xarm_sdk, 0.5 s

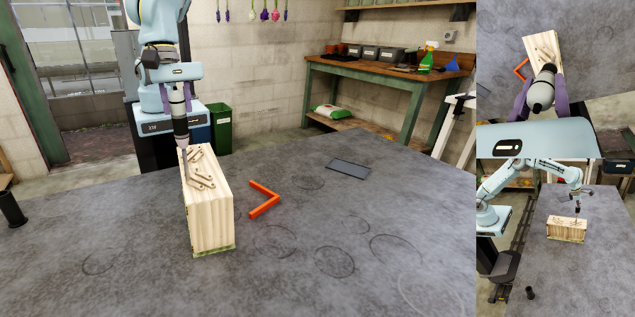R 742 -39 363, 27 -3 -96, -11 -99 0, 33. Base. Camera 1273 -111 521, -81 34 -48, 40 92 -2
arm.set_servo_cartesian([741.8, -39.1, 362.5, -179.9, -15.6, -6.6])
arm.set_gripper_position(387)
base.move(0.0, 0.0, 0.0)

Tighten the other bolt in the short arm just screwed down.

arm.set_servo_cartesian([741.8, -38.0, 355.7, -180.0, -15.1, -6.6])
arm.set_gripper_position(241)
